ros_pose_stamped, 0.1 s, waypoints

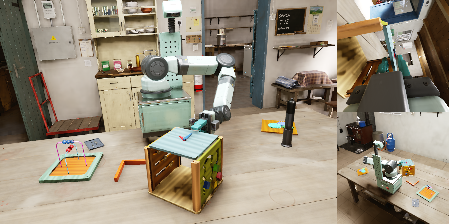R 389 64 185, 72 -70 1, 0 1 100, 30. Camera 1130 -139 536, -94 14 -33, 16 98 -6
pose: {position: {x: 0.3888, y: 0.0643, z: 0.1850}, orientation: {x: 0.648, y: 0.276, z: 0.275, w: 0.655}}
gripper: {position: 0.0296}

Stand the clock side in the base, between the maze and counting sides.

pose: {position: {x: 0.3884, y: 0.0645, z: 0.1849}, orientation: {x: 0.649, y: 0.279, z: 0.275, w: 0.652}}
gripper: {position: 0.0000}
